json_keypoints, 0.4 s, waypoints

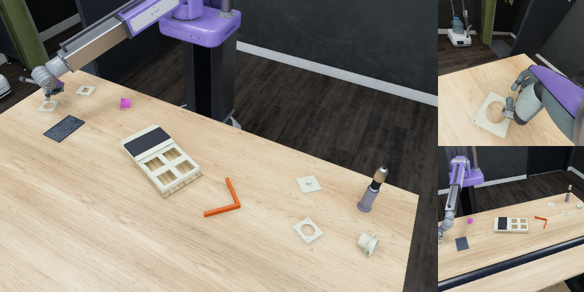R 662 -364 37, 12 -25 -96, -88 -47 1, 4, tips 18 32 104, 18 64 105, 6 37 87, -8 32 78, -18 32 70. Base. Camera 1428 928 1021, -62 -33 -71, -48 88 1
{"arm": {"points": [647.0, -333.3, 152.4, 672.4, -358.0, 37.1, 651.4, -369.3, 37.4], "thumb": [17.5, 31.5, 104.0], "index": [18.2, 64.0, 104.7], "middle": [6.1, 36.6, 86.5], "ring": [-8.2, 31.6, 78.3], "little": [-18.0, 32.0, 70.4]}, "base": [0.0, 0.0, 0.000]}

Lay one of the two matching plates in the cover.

{"arm": {"points": [653.4, -344.7, 111.3, 679.3, -369.3, -3.9, 658.1, -380.3, -3.9], "thumb": [17.4, 31.3, 104.1], "index": [18.1, 64.2, 104.8], "middle": [6.0, 36.7, 86.0], "ring": [-8.2, 31.6, 78.2], "little": [-17.7, 32.1, 70.7]}}
